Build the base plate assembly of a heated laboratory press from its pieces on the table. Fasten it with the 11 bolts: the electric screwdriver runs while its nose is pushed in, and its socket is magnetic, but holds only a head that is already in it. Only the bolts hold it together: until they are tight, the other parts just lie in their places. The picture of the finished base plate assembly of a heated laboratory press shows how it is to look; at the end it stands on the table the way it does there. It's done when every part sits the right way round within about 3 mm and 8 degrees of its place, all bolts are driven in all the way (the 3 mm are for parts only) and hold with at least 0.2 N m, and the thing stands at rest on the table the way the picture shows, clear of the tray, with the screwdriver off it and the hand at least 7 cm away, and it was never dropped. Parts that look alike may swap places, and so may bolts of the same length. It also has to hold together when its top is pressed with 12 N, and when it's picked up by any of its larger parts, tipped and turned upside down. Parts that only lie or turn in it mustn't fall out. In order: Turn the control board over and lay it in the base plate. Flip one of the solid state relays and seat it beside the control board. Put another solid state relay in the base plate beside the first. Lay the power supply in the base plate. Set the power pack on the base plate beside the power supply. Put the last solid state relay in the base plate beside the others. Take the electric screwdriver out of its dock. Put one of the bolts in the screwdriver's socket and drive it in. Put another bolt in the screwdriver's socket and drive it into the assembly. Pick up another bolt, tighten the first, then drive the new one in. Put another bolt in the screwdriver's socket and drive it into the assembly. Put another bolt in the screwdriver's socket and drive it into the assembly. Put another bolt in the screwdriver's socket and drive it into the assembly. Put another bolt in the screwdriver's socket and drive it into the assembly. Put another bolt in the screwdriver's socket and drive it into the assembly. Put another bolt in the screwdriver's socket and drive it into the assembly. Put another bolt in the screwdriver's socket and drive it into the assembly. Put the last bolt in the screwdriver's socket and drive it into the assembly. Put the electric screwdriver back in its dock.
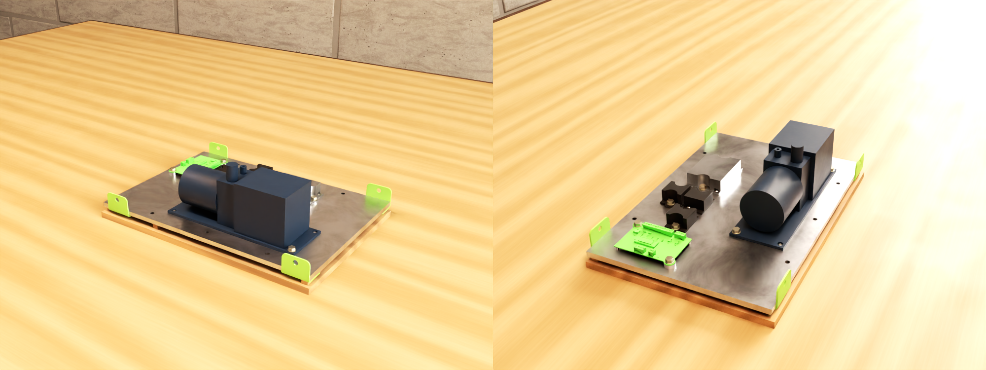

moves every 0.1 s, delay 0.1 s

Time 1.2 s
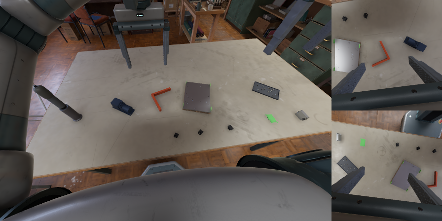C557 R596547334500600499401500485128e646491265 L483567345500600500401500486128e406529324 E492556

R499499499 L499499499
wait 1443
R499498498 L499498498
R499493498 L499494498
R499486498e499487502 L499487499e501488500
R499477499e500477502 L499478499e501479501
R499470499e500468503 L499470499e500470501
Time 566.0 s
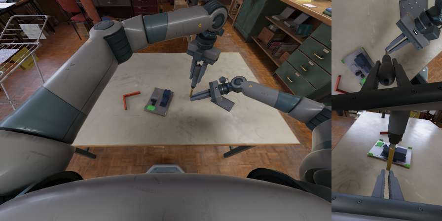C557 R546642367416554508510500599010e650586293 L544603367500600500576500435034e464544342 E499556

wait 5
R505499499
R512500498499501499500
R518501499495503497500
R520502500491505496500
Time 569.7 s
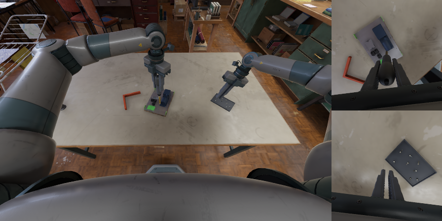C557 R596647373472595488595526484010e648561305 L495618365500600500576500435034e415555339 E499556

R520507501493519487500 L499501498
R519510501494519487500e489497513
R517516501494517489500 L499500499
R514522501496514490500
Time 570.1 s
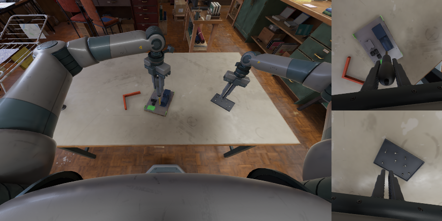C557 R603649374483597484592510462010e646560308 L495619365500600500576500435034e414556339 E499556

R510524500497509493500
R505521499499505496500 L499499499
R502513499
R501506499
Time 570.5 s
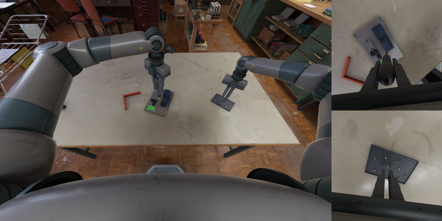C557 R607657374489598482587500450010e643562311 L495620365500600500576500435034e415557339 E499556

L499498498
hold
hold
hold
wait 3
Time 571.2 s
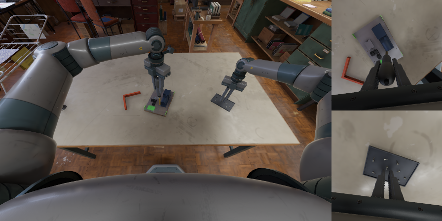C557 R607659374489598482586500450010e643563311 L495620365500600500576500435034e414557339 E499556

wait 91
R498500498
R498502498500499500500 L500498499
R498503498 L500498500
R498504499 L500499500
R498503499
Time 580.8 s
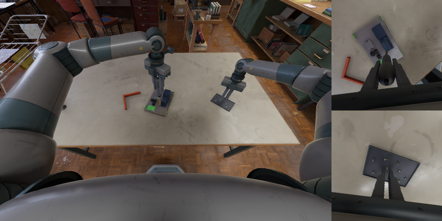C557 R607660374489598482587500450010e642563311 L495620365500600500576500435034e415557339 E499556

R498503499
R499502499
R499502499
R499501499
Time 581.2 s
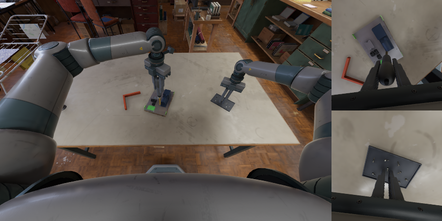C557 R607662374489598482587500450010e642564312 L495620365500600500576500435034e415557339 E499556

R499499499
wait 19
R500498500 L500499499
R500499501 L500500499
L500501499
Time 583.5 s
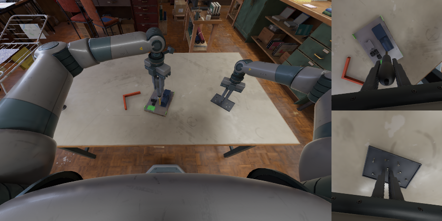C557 R607662374489598482587500450010e642564312 L495620365500600500576500435034e415557339 E499556

R500499500
R500500499 L499500499
R500500499500499500497 L499500499
L499501499
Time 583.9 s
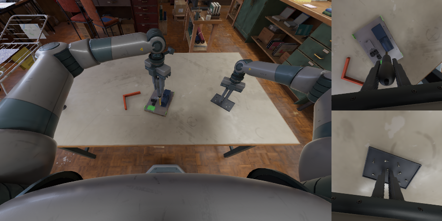C557 R607662374489598482587500450010e642565312 L496621365500600500576500435034e415558339 E499556

R500500499500500500497
hold
hold
hold
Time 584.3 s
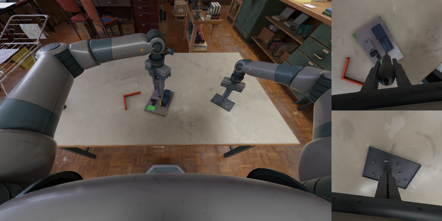C557 R607662375489598482587500451001e642565312 L496622365500600500576500435034e415558339 E499556

hold
R500500499500500499509
hold
hold
hold
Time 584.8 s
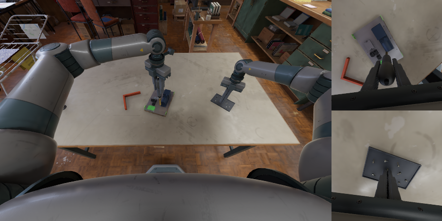C557 R607662375490598482587500451002e641565312 L496622365500600500576500435034e415558339 E499556

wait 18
L500499499
hold
hold
L498499499
L498499498
L499499498
